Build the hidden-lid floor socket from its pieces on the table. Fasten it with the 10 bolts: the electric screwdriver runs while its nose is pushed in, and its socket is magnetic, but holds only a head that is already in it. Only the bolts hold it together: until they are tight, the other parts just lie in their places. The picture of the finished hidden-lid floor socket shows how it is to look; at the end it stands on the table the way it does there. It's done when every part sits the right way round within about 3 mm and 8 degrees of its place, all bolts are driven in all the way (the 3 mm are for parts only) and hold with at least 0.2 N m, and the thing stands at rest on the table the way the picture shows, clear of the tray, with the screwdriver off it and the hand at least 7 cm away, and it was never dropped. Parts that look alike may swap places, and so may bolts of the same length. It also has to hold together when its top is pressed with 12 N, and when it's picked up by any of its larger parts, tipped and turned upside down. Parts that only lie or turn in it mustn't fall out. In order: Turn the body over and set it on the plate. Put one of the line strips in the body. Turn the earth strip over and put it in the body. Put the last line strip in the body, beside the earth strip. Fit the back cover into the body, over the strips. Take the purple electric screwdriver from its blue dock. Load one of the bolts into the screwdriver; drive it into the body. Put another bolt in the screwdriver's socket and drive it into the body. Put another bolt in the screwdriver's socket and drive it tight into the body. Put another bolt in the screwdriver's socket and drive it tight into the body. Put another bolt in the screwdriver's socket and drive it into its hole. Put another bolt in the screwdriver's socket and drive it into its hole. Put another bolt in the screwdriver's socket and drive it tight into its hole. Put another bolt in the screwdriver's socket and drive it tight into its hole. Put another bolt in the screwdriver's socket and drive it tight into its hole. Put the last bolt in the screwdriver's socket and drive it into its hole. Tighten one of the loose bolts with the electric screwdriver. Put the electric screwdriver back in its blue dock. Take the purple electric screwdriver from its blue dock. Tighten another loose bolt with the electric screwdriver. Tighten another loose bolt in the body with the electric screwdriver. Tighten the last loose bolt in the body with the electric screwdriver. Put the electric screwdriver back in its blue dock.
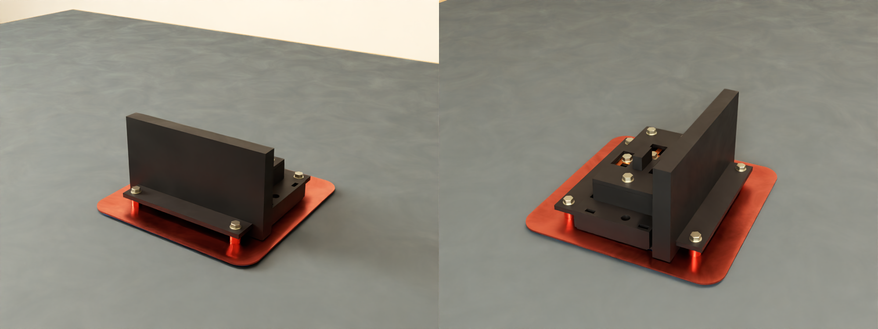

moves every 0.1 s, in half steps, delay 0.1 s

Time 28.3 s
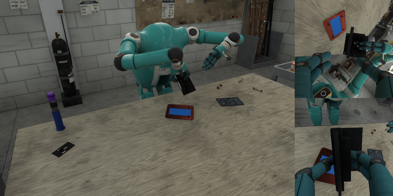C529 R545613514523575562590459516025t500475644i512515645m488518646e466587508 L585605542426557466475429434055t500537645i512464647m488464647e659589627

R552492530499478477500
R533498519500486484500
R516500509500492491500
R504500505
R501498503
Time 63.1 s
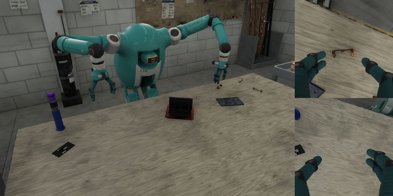C529 R437622486500600500574500567099t500441645i512558647m488558647e379564533 L629653594499600498574502567079t500549646i512453647m488452647e620557658

hold
hold
hold
hold
hold
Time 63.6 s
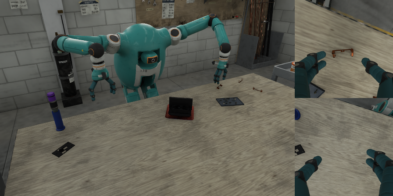C529 R438622486500600500574500567099t500441645i512558647m488558647e379564533 L630653594499600498574502567079t500549646i512453647m488452647e620557658

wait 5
L499498502
L495496504
L494496506
L496502502
hold
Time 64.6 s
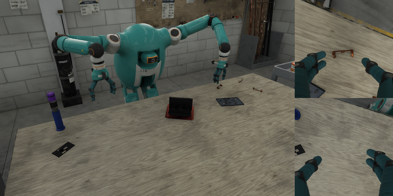C529 R438622486500600500574500567099t500441645i512558647m488558647e379564533 L629652594499600498574502567079t500549646i512453647m488452647e620556659

hold
hold
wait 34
L500504500t500498500i500501500m500501500
L500510500t500494500i500503500m500503500
L498520499500502500500t500491500i500506500m500506500
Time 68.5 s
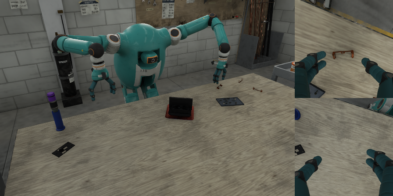C529 R438622486500600500574500567099t500441645i512558647m488558647e379564533 L629654594499600498574502567078t500548646i512453647m488452647e620556659

L498532499500504500500t500491500i500507500m500507500
L497538501500504500500t500503500i500499500m500499500
L497534501m500497500
L498526499
L500520500
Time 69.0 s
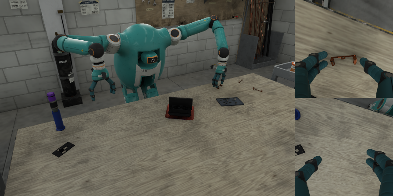C529 R438622486500600500574500567099t500441645i512558647m488558647e379564533 L628662594499600499576502565073t500545646i512455647m488455647e622560656

L499514502
L500508500
L500504500
hold
hold
Lt500498500i500501500m500501500
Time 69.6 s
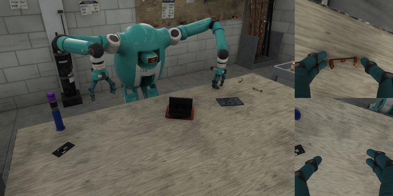C529 R438622486500600500574500567099t500441645i512558647m488558647e379564533 L628664594499600499576501565075t500547646i512454647m488454647e622562655

L500504500t500490500i500510500m500510500
Lt500488500i500512500m500512500
Lt500488500i500512500m500512500
Lt500493500i500506500m500501500
L498504499499502502500t500497500i500499500m500502500
Lt500493499i500500499m500505499
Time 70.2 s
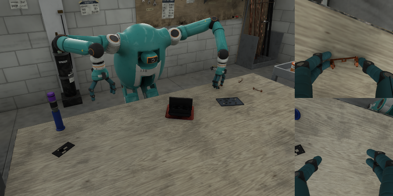C529 R438622486500600500574500567099t500441645i512558647m488558647e379564533 L628664594500600499576501565060t500540646i512465647m488462647e622562655

Lt500491499i500503499m500507499
hold
L498504499t500490499i500505500m500509499
Li500504500
Lt500490499m500510499
Lt500490499i500503500
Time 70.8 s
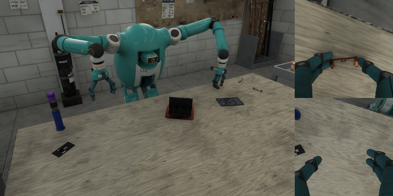C529 R438622486500600500574500567099t500441645i512558647m488558647e379564533 L628664594499600499576501565056t500539645i512469646m488462647e622562655

hold
Lt500489499m500511499
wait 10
L497496498
L498486496498496503500
L498474492493488508500t500491499m500513498
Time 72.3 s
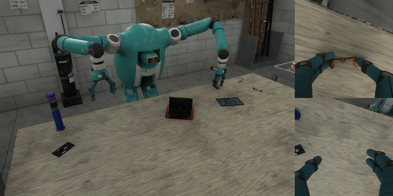C529 R438622486500600500574500567099t500441645i512558647m488558647e379564533 L628663594498600498575502566054t500537646i512472646m488461647e622561656

L493468489489480515500
L482472483485468526500
L473480478482458536500
L465490476482454540500
L464496475483452543500
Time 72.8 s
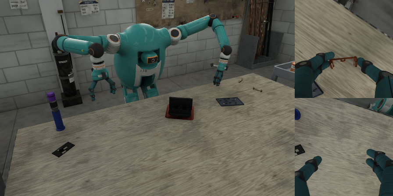C529 R438622486500600500574500567099t500441645i512558647m488558647e379564533 L623657589479596483552526582054t500537646i512472646m488461647e620557658

L463498472485452547500
L462498469488452550500
L462498469492456555500
L461498471494460556500
L460498468497462558500
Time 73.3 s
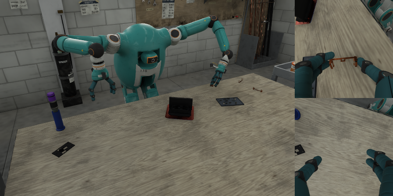C529 R438622486500600500574500567099t500441645i512558647m488558647e379564533 L612656581451576458495546589053t500537646i512472646m488461647e621560658

L460500468498464561500
L460504468501468563500
L464506470502472561500
L470514476503478555500
L479524484502484545500e510554471
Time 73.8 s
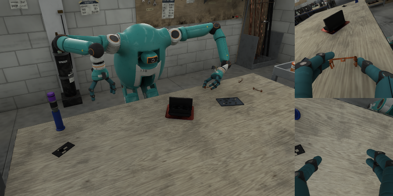C529 R438622486500600500574500567099t500441645i512558647m488558647e379564533 L601656572433542440446528580053t500537646i512472646m488462647e625571653

L489526491502490529500
L495522497500494516500
L499516502
L500506500
hold
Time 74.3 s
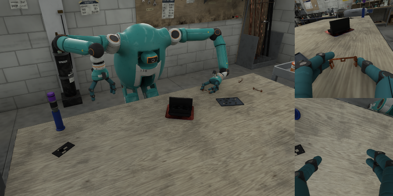C529 R438622486500600500574500567099t500441645i512558647m488558647e379564533 L599661570430529435437516576053t500537646i512472646m488462647e626581648

hold
hold
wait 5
L501500498502500501500
hold
L500500500
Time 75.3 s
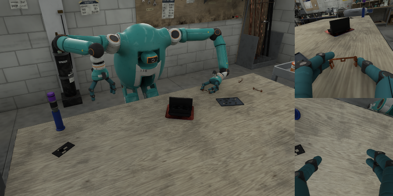C529 R438622486500600500574500567099t500441645i512558647m488558647e379564533 L599661570430530435437515576053t500537646i512472646m488462647e626581648

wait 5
L500502500501500498500
L502504501502500497500
L501506503502500497500
L501508503503500495500
L502508501
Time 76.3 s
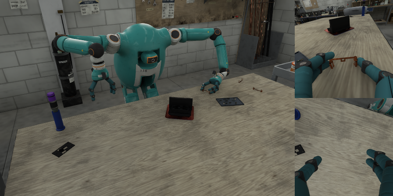C529 R438622486500600500574500567099t500441645i512558647m488558647e379564533 L599662571430532436437515576053t500537646i512472646m488462647e626581648

L500506500
L500506500
L500506500
hold
L500500500
